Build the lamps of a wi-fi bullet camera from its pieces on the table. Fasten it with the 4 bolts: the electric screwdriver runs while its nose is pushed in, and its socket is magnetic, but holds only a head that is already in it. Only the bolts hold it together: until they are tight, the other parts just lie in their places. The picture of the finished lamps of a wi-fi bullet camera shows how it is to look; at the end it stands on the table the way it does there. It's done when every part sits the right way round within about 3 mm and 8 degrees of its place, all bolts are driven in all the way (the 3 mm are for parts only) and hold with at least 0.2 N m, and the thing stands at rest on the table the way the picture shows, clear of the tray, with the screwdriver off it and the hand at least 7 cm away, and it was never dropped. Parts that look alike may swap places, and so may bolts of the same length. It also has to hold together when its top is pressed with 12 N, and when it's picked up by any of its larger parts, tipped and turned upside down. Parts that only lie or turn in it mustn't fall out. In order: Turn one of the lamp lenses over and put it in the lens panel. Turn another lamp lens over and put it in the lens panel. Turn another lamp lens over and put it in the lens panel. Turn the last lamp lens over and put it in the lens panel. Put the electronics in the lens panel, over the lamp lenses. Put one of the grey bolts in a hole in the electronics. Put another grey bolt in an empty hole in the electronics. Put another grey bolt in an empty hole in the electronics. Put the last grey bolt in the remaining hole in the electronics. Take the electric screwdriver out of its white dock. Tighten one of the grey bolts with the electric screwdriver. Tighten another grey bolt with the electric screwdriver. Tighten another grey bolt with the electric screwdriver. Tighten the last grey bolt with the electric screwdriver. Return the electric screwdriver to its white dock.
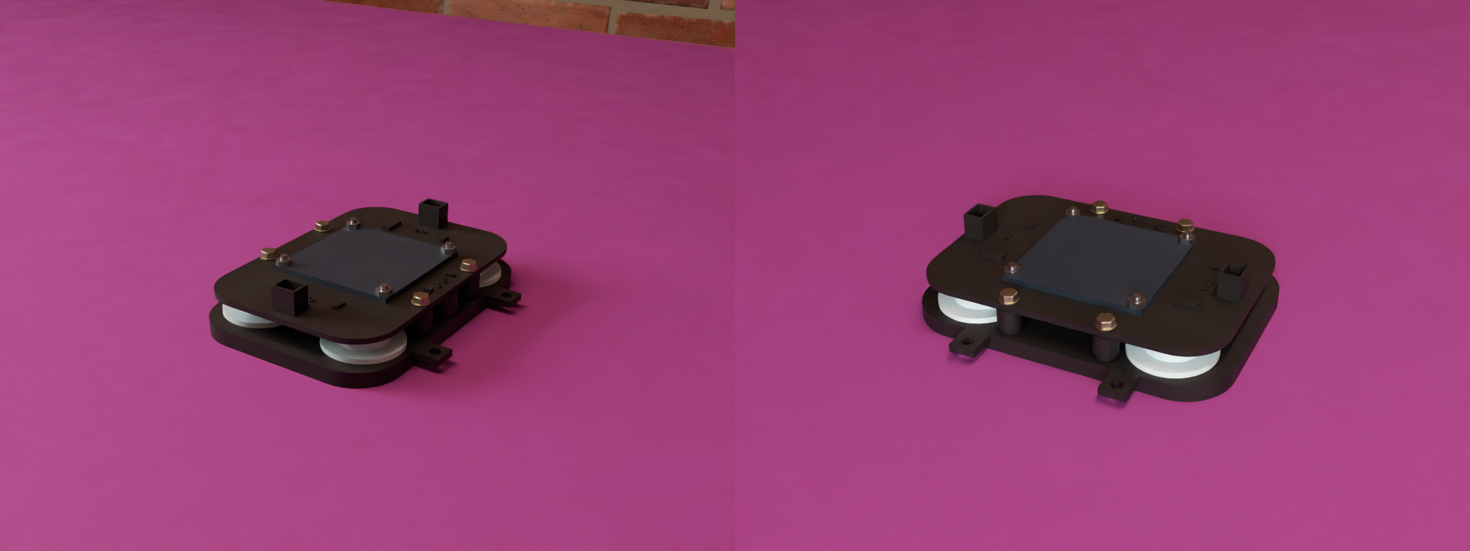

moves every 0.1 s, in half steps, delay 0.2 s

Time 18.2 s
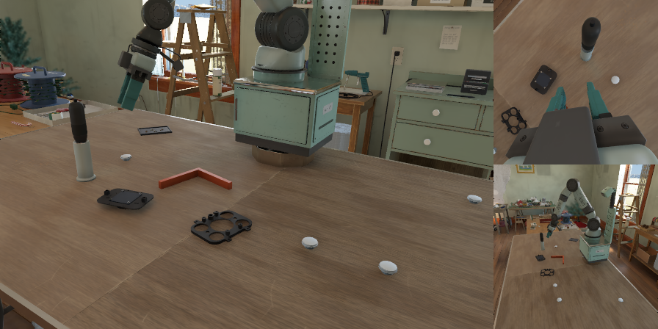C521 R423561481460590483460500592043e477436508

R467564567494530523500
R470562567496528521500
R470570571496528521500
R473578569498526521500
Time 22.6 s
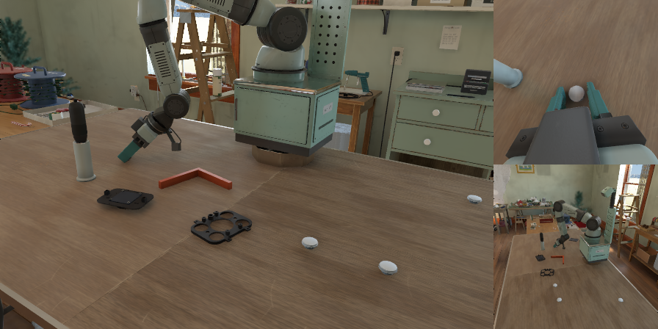C521 R410604512429571502502499600032e441481506

hold
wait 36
R502494501
R503484499498500499500
R509466489499500494500
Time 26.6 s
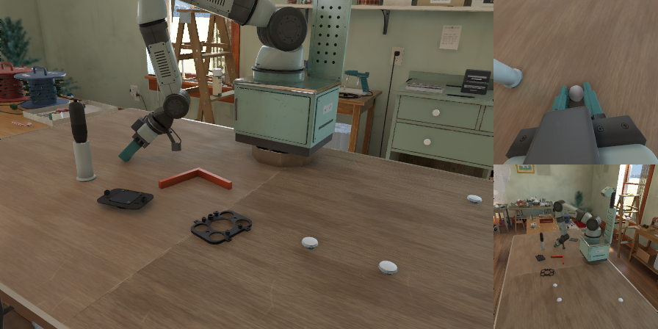C521 R410603512429571502502500600031e441481506

R519450479499498487500
R537450462500496478500
R552462448501494469500
R562482440500494464500
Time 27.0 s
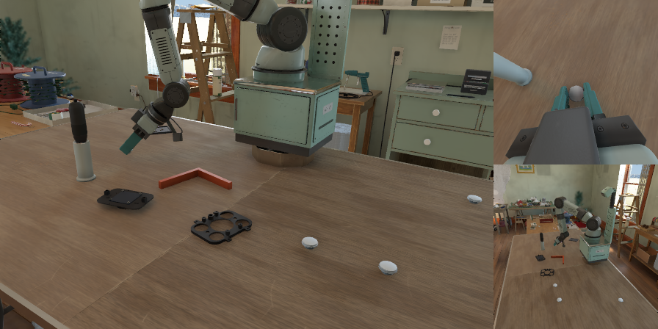C521 R416594507438578500500500600031e447468505

R565494438501494460500
R569500436502492461500
R569502436502492461500
R571502439502492461500
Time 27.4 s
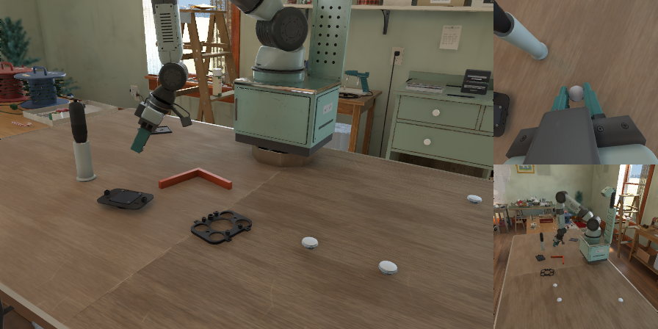C521 R429592494461592498495500600031e457458499

R575504442503492459500
R578502441503492459500
R579502439505494460500
R575500442504494462500
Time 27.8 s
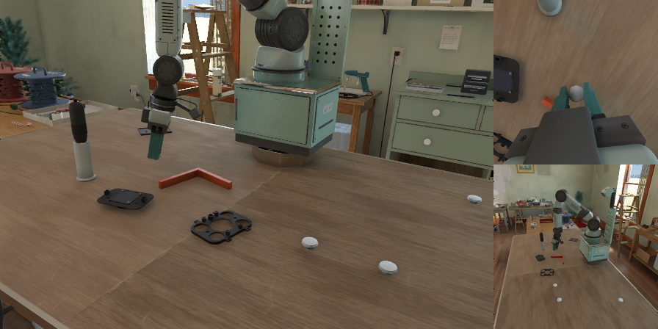C521 R443593483486599499490500600031e466455489

R576500443505494460500
R578498444505492460500
R578498444507492461500e524522456
R579498442507492461500
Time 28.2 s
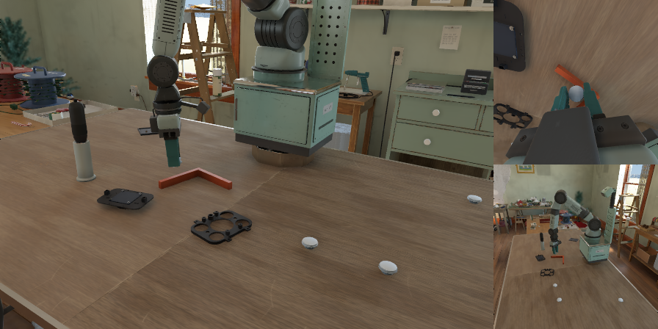C521 R461592469517599503485500599031e473456479

R578500444507494461500
R579508447508494459500
R576518450507494461500
R568534456506494466500
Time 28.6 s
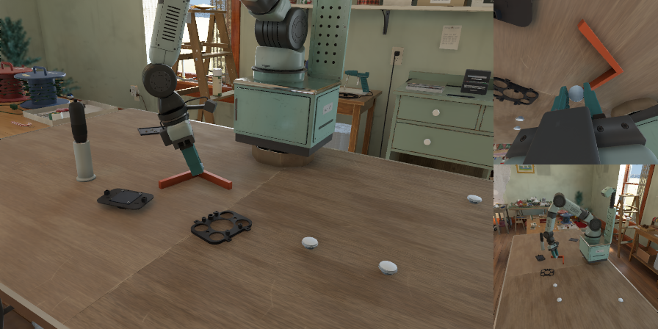C521 R477593458543590509480499598031e475463471

R559546462504494472500
R538542475503496481500
R519528486
R506514494499500497500
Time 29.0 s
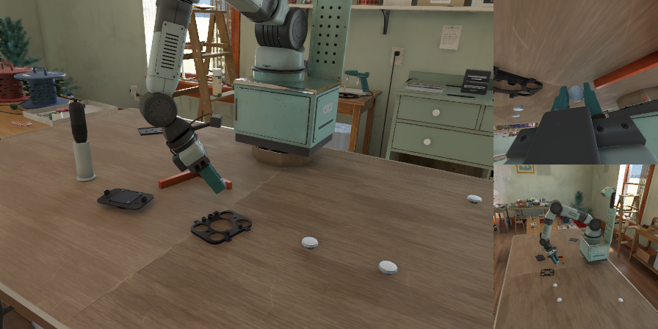C521 R487601451558580514476500597031e473477464

hold
hold
hold
hold
hold
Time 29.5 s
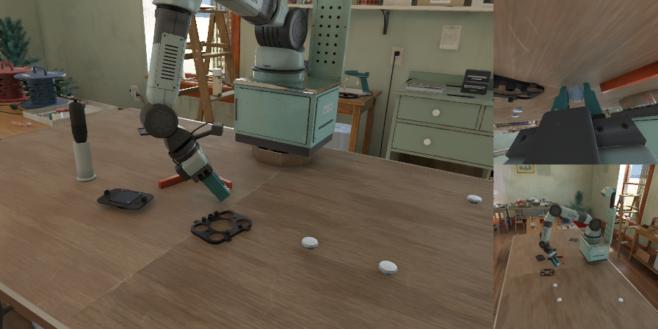C521 R488602450558580514476501597031e472479464

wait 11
R500502500
R500508500
R500510500
R500508500
R498504499501500503500
R494502498499500509500
